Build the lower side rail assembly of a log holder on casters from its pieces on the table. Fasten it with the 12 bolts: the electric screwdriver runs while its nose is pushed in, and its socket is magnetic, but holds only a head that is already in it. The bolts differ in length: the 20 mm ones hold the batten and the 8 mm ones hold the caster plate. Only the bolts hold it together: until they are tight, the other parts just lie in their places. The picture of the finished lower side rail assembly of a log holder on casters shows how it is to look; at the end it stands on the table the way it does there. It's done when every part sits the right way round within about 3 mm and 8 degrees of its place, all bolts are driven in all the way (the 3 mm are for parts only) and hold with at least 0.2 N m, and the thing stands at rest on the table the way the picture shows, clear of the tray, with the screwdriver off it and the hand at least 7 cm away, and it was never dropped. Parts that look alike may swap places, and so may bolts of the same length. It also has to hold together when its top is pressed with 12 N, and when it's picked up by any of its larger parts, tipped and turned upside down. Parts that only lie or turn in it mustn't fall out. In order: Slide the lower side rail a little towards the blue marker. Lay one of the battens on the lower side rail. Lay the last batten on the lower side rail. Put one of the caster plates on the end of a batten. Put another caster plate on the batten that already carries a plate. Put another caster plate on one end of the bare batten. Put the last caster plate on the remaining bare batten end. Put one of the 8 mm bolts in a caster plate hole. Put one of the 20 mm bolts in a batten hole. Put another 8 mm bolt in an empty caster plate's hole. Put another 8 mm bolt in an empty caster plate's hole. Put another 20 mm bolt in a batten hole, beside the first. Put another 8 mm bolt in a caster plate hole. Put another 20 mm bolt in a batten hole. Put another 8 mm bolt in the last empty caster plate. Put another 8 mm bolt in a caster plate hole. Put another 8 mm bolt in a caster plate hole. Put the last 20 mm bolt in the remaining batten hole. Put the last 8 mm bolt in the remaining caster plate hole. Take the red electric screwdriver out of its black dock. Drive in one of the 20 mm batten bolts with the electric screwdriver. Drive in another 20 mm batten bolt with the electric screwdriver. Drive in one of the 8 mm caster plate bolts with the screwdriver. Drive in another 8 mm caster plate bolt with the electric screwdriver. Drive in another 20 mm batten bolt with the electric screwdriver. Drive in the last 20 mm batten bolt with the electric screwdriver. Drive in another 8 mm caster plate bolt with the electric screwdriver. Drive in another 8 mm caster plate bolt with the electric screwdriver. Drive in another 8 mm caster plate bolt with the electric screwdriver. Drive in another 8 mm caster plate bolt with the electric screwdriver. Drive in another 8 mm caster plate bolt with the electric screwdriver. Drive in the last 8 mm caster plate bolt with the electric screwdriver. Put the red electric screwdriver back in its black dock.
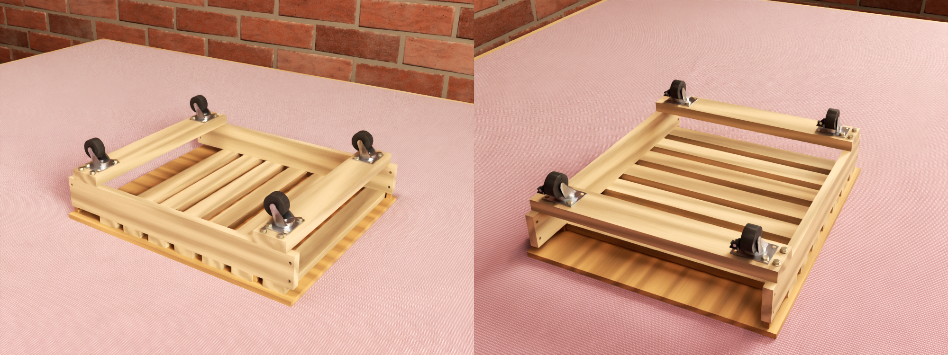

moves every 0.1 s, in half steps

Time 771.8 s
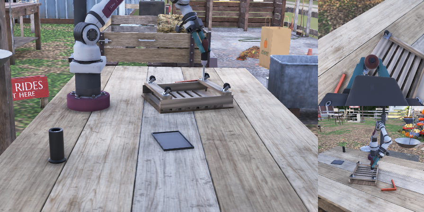C516 R555569703542582460431500428029

hold
hold
hold
hold
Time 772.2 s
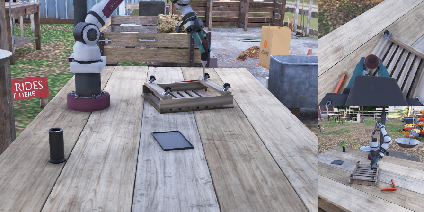C516 R555569703542582460431500428029

hold
hold
hold
hold
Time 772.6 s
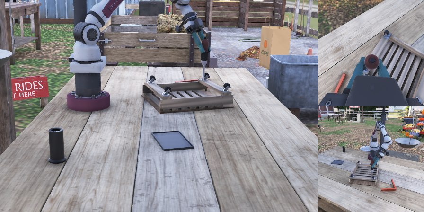C516 R555569703542582460431500428029

hold
hold
hold
hold
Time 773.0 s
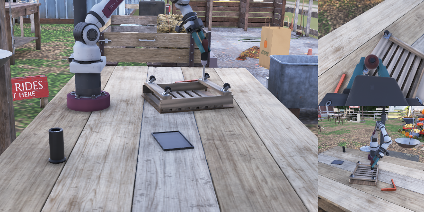C516 R555569703542582460431500428029

hold
hold
hold
hold
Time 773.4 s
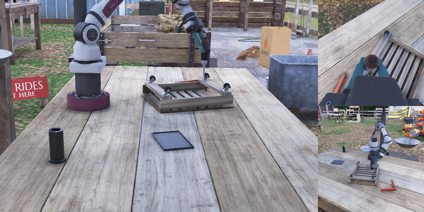C516 R555569703542582460431500428029

R497492496501500498500
R490452493506500492500
R489432486507500490500
R499450479503504495500
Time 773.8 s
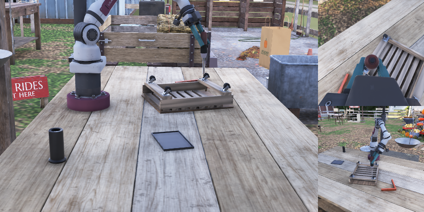C516 R554560701546581463431507428029

R516482468500508500500
R534494450497512501500
R544494428496516503500
R550494413496518503500
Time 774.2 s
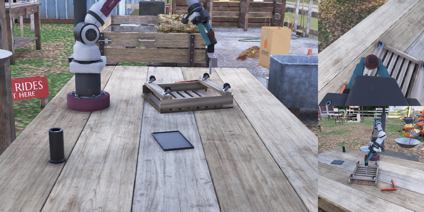C516 R560559691541581459425504434029

R549494406496518503500
R544492406496518503500
R537496411496518503500
R529508418496516503500
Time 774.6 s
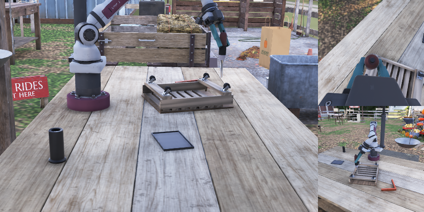C516 R570558669531582452416500446029

R521518435497512501500
R511524465500506500500
R504522488500502500500
R499512497
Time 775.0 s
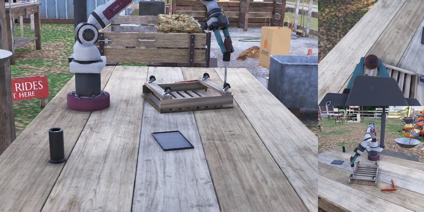C516 R572563662529582450414500450029

hold
hold
hold
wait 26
R500508500
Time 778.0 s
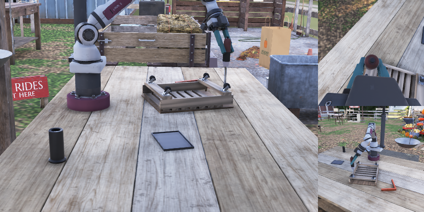C516 R572563662529582450414500450029

R499518497
R499516497
hold
hold
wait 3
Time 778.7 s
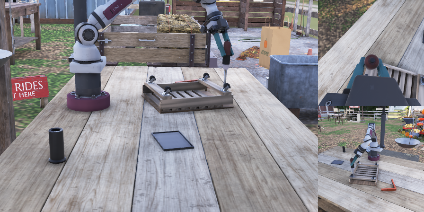C516 R572566662529582450414500450029

hold
hold
R500500500
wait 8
R500500500
R500502500
R498504499
R498504499
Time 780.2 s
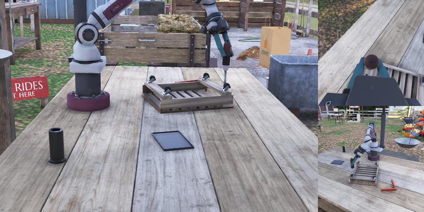C516 R572567662529582450414500450029

R500502500
hold
hold
hold
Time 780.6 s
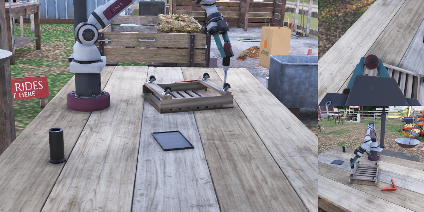C516 R572567662529582450414500450029

R498500499
hold
hold
hold
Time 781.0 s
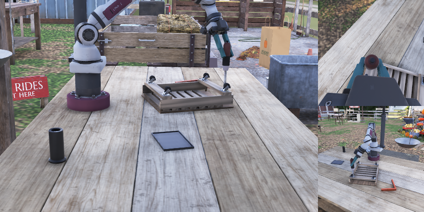C516 R572567662529582450414500450029

hold
R500502500
R502502501
R504502500
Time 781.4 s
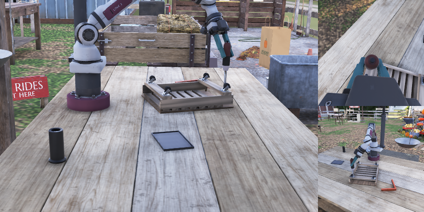C516 R572567662529582450414500450029

R504500500
R504500500
hold
hold
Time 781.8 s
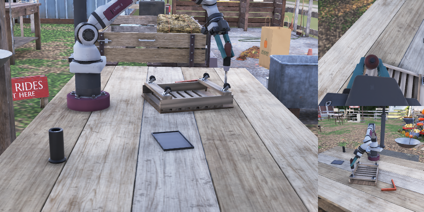C516 R573568662529582450414500450029

hold
hold
R498498499
hold
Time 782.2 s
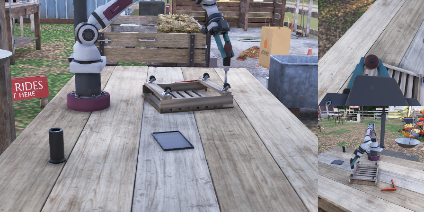C516 R573567662529582450414500450029

hold
hold
hold
R499500502
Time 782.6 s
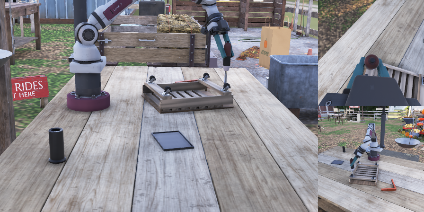C516 R573567662529582450414500450029

R499506502
R500510500
R500512500
R501512498
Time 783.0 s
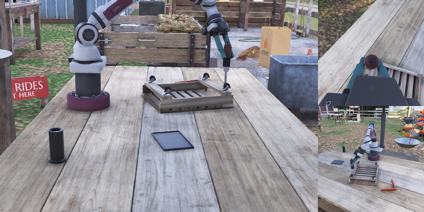C516 R573568662529582450414500450029

hold
hold
hold
hold
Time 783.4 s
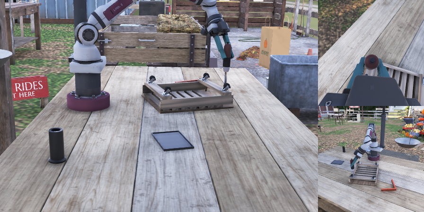C516 R573569662529582450414500450029

hold
R500508500
R500510500
hold
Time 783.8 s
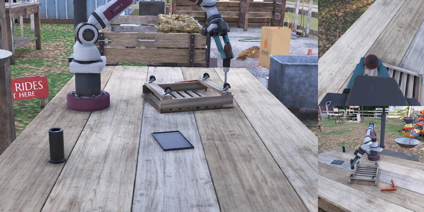C516 R573569662529582450414500450029

hold
hold
hold
R500510500
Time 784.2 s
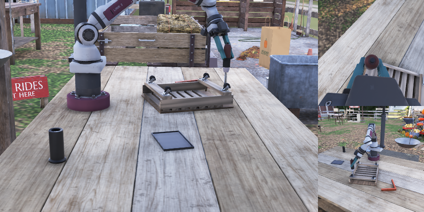C516 R573569662529582450414500450029

hold
hold
R501510498
hold
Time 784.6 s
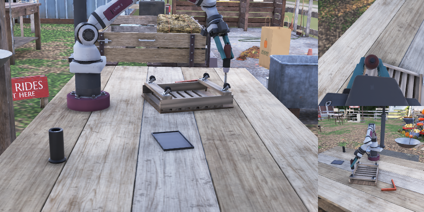C516 R573569662529582450414500450029

hold
hold
hold
hold
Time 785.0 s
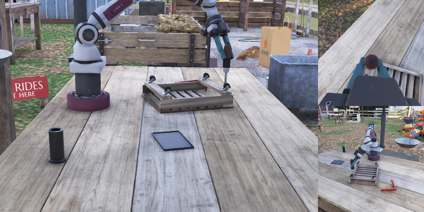C516 R573569662529582450414500450029

hold
hold
hold
hold
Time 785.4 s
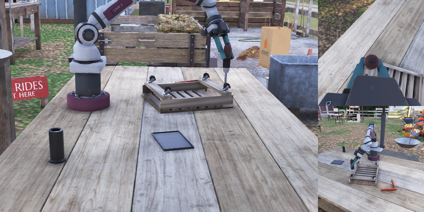C516 R573569662529582450414500450029

hold
hold
hold
hold
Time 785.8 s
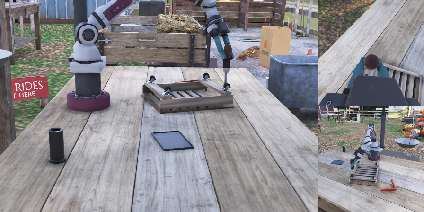C516 R573569662529582450414500449029

hold
hold
hold
hold
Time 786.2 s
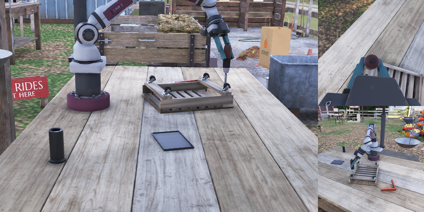C516 R573569662529582450414500450029

hold
hold
hold
hold
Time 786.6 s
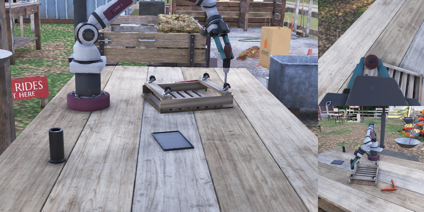C516 R573569662529582450414500450029

hold
hold
hold
hold
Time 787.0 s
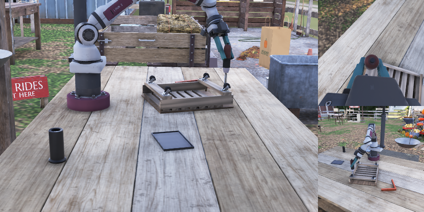C516 R573569662529582450414500450029

R499494497501500498500
R494454495502500492500
R489428490504502488500
R489440486501506494500
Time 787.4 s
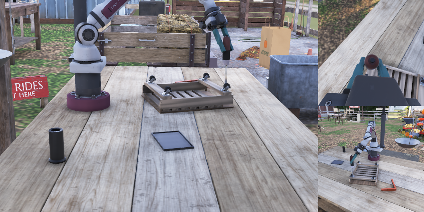C516 R571560661533581452413506450029

R494478477499512502500
R494504466498520508500
R493514465497520510500
R494520479497512505500
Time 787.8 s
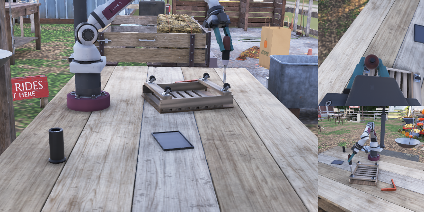C516 R570561654522582447408500462029

R498520495
R500514500
hold
hold
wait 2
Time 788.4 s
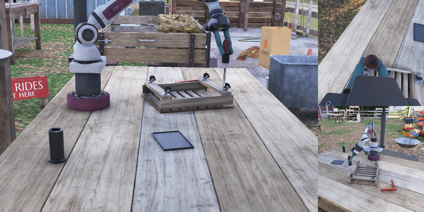C516 R570563654522582447408500462029

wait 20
R499504502
R500510504
R500514504
R500514500
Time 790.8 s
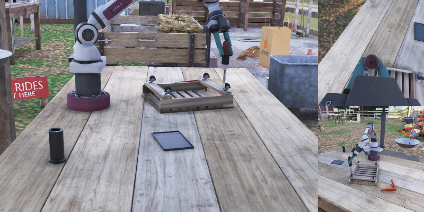C516 R570565655522582446408500462029

R498512499
R498510499
R500506500
hold
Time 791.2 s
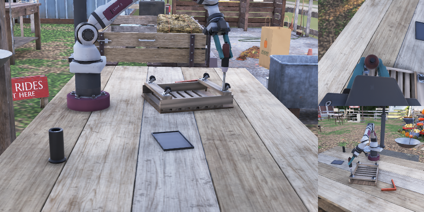C516 R570567655522582447408500462029

hold
hold
R503502499
hold
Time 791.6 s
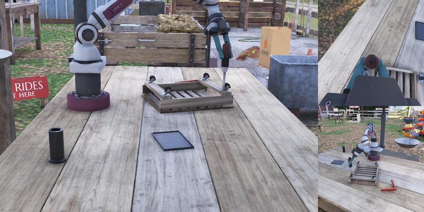C516 R570567654522582447407500462029

R503502499
R503502499
hold
R504500497
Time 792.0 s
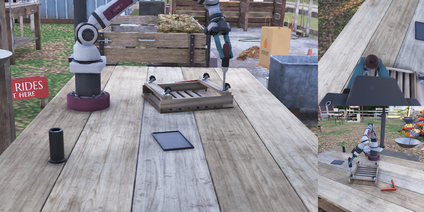C516 R570567654521582447408499462029

hold
hold
hold
R503502499
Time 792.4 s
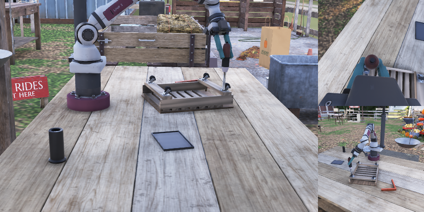C516 R570567654521582447408499462029

hold
R501502498
R496500498
R496500498
